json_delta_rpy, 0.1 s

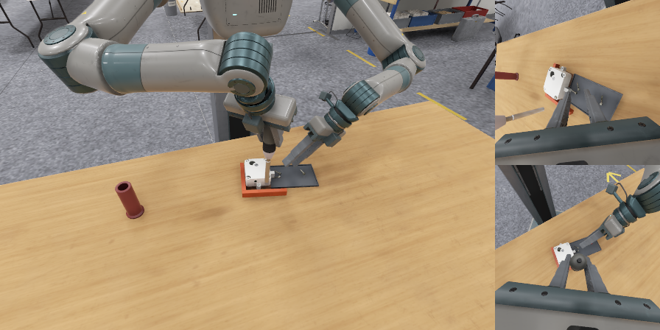R 548 -104 214, -36 36 -86, 70 71 0, 32. L 492 -2 58, -16 -55 -82, -27 83 -50, 34. Base. Camera 994 -313 589, -69 23 -69, 32 95 0

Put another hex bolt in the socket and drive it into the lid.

{"right": {"grip": 0.18}, "left": {"position": {"x": -1.1, "y": 1.7, "z": 0.1}, "rotation": {"roll": 0.5, "pitch": -3.6, "yaw": -5.6}}}
